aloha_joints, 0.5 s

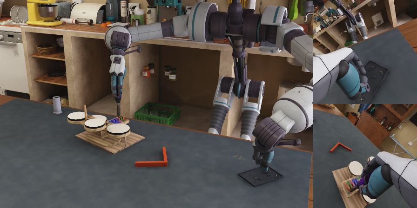R joints 42 77 -11 123 68 -62 16, 627 -405 968, 5 -3 -100, 94 34 3, 24, tips 22 36 153, 33 79 154, 9 82 154. L joints 107 39 -98 65 116 -100 -131, 731 305 789, -4 2 -100, 91 41 -3, 0, tips 24 -45 133, 27 -72 136, 9 -54 93. Torso joints 421. Base. Camera 2017 472 1547, -84 -41 -37, -44 90 0
[1.870, 0.678, -1.707, 1.128, 2.030, -1.737, -2.280, 0.00, 0.024, -0.045, 0.133, 0.027, -0.072, 0.136, 0.009, -0.054, 0.093, 0.738, 1.352, -0.191, 2.144, 1.195, -1.087, 0.279, 0.20, 0.022, 0.036, 0.153, 0.033, 0.079, 0.154, 0.009, 0.082, 0.154, 0.421, 0.000, 0.000, 0.000]

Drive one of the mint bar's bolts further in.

[1.871, 0.679, -1.707, 1.128, 2.030, -1.737, -2.280, 0.00, 0.024, -0.045, 0.133, 0.027, -0.072, 0.135, 0.009, -0.055, 0.092, 0.724, 1.363, -0.182, 2.151, 1.198, -1.078, 0.286, 0.08, 0.023, 0.058, 0.146, 0.032, 0.072, 0.152, 0.009, 0.068, 0.148, 0.421, 0.000, 0.000, 0.000]
